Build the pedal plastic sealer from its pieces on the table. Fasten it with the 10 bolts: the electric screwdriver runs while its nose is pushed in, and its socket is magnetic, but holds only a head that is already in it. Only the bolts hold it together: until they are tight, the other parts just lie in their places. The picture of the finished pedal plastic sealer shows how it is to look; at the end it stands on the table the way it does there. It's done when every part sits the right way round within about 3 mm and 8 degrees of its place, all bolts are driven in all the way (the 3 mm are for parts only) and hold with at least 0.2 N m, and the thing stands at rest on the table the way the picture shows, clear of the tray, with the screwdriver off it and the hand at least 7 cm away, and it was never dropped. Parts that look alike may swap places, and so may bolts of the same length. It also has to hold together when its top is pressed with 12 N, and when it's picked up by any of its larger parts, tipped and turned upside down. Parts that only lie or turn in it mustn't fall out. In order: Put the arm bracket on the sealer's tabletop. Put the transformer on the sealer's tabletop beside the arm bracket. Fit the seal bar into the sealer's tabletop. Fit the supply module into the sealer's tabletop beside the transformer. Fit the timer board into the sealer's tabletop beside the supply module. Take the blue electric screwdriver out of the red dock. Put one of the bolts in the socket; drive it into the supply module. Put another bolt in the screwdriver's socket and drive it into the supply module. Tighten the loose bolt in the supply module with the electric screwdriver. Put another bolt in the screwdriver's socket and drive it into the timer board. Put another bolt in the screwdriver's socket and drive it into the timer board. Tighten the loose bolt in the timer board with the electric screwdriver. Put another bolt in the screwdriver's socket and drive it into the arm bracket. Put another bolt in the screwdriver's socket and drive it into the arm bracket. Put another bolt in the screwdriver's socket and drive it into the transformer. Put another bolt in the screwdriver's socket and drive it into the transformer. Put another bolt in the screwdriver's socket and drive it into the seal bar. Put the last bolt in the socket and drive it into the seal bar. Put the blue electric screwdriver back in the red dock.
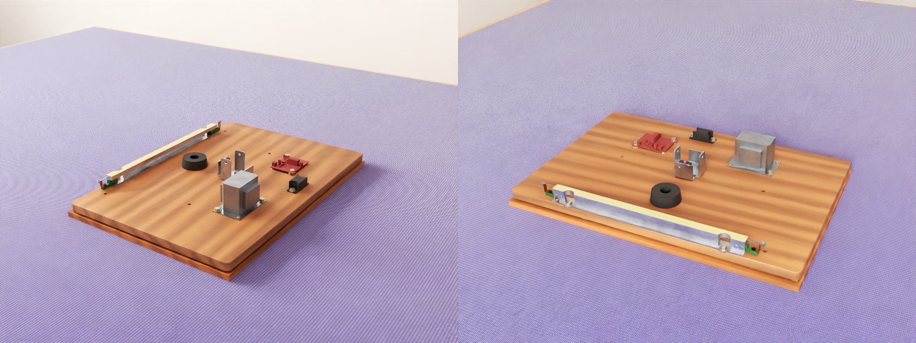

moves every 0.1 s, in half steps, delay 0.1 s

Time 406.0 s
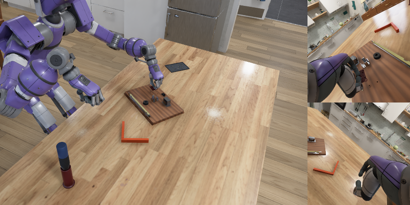C538 R449666459500600500597500475005t518532606i518562608m507543574r490540566e370666453 L518724577502600496446505584000t517463606i519447608m507455563r490457556e451688649

L502520504
L500512500
hold
hold
hold
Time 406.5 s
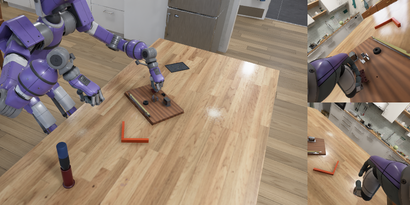C538 R449666459500600500597500475005t518532606i518562608m507543574r490540566e370666453 L519728577503600496445505584000t517463606i519447608m507455563r490457556e451689648

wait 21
Li501505496
hold
Lt501495499
hold
hold
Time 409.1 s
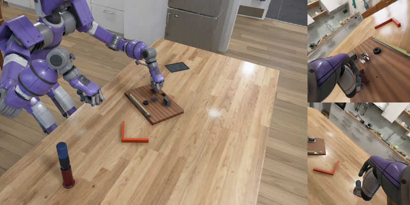C538 R449666459500600500597500475005t518532606i518562608m507543574r490540566e370666453 L519728577503600496445505584000t518463606i519447607m507455563r490457556e451689648

Lt501495498
hold
Li501505497
Lt501495497
hold
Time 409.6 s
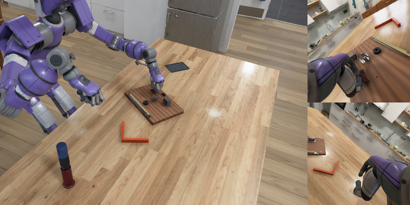C538 R449666459500600500597500475005t518532606i518562608m507543574r490540566e370666453 L519728577503600496445505584000t518463607i520447607m507455563r490457556e451689648

hold
hold
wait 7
L500500500498500501500
L501504502494500505500
L501508502491498509500
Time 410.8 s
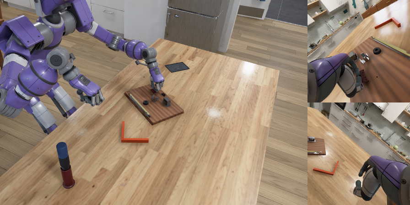C538 R449666459500600500597500475005t518532606i518562608m507543574r490540566e370666453 L518728577503600495445505584000t518463607i520447607m507455563r490457556e450689648

L501512502488498513500
L503514501488498511500
L503512501490498507500i500505498
L500510500496500505500
L498506501
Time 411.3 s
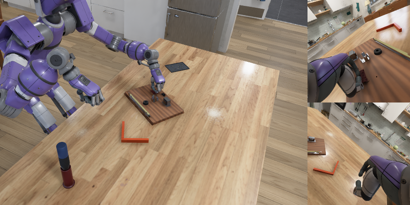C538 R449666459500600500597500475005t518532606i518562608m507543574r490540566e370666453 L519731577494599487443508582000t518463607i520447608m507455563r490457556e450690647

hold
L498504501
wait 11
L500502500
Li500504498
Lt500498499i500502499
Lt500501500i500499500
hold
Lt500502500i500498500
L500500500t500503500i500497500
Lt500505501i499495500m500500501
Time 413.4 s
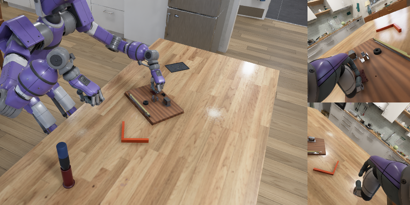C538 R449666459500600500597500475005t518532606i518562608m507543574r490540566e370666453 L518731577494599487444508582000t518465606i519445608m507455563r490457556e450691647

Lt500504500i499494500m500501505r500502505
Lt500501500m500500506r500503506
Lm499500506r500502508
Lt500499500m499500506
Lm500500502r500500504
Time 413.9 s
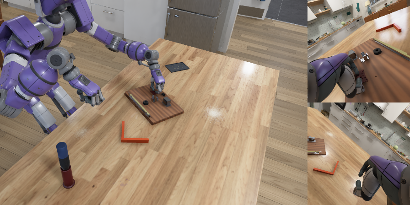C538 R449666459500600500597500475005t518532606i518562608m507543574r490540566e370666453 L518731577494599487444508582005t518468606i518439608m506456570r490460564e450691647

Lm500500502
L500496500m500500502
L500488500
L500470500m500500502
L498454501
L500446500
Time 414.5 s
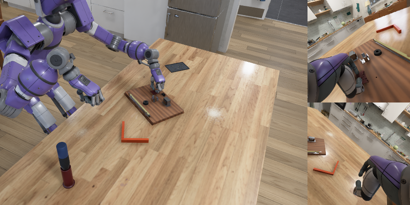C538 R449666459500600500597500475005t518532606i518562608m507543574r490540566e370666453 L518727577494599487444508582005t518468606i518439608m506456574r490460566e451689649

L500452500
L501470502
hold
hold
hold
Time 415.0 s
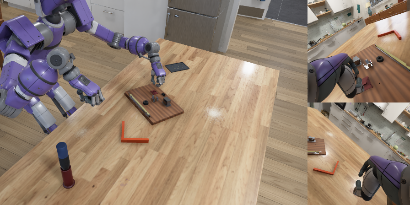C538 R449666459500600500597500475005t518532606i518562608m507543574r490540566e370666453 L518719577494599487444508582005t518468606i518439608m506456574r490460566e452687649

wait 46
L500498500
L500492500
L500482500
L501468502500498500500
L500456504503496501500
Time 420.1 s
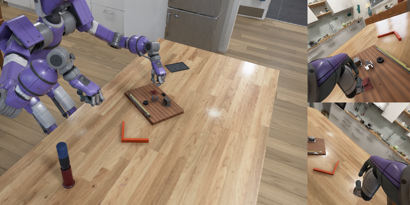C538 R449666459500600500597500475005t518532606i518562608m507543574r490540566e370666453 L518716577494599487443508582005t518468606i518439608m506456574r490460566e453686650

L496438509504492500500
L491426513506488499500
L488414520509484500500
L488410524510482502500
L488406524509480500500
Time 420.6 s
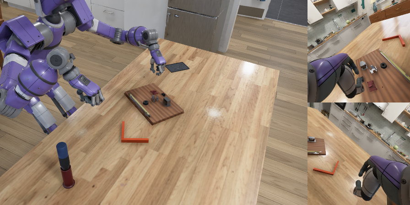C538 R449666459500600500597500475005t518532606i518562608m507543574r490540566e370666453 L516696582495600492434503575005t518468606i518439608m506456574r490460566e456678654

L486408525511478499500
L484406526510478497500
L483408524507478496500
L482420523505480497500
L485434519505484497500
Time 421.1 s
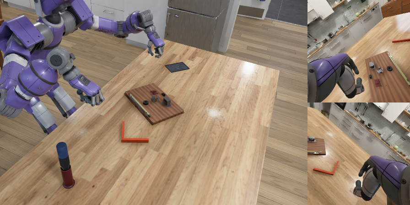C538 R449666459500600500597500475005t518532606i518562608m507543574r490540566e370666453 L512673588499600498421500561005t518468606i518439608m506456574r490460566e461668655

L489454514504490498500
L494470510502494499500
L496486505
hold
L500500500
